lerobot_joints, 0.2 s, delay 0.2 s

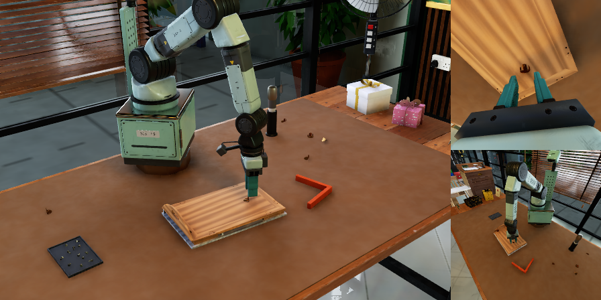R joints 36 49 4 118 -12 14 -38, 344 -253 64, 0 0 -100, -27 96 0, 34. Camera 485 -1601 875, -14 88 -45, 99 15 -2
{"j1.pos": 36.3, "j2.pos": 48.8, "j3.pos": 4.0, "j4.pos": 117.9, "j5.pos": -12.4, "j6.pos": 13.8, "j7.pos": -37.5, "grip.pos": 36}

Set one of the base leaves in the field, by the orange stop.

{"j1.pos": 36.8, "j2.pos": 49.3, "j3.pos": 3.5, "j4.pos": 118.6, "j5.pos": -12.2, "j6.pos": 12.5, "j7.pos": -37.2, "grip.pos": 36}
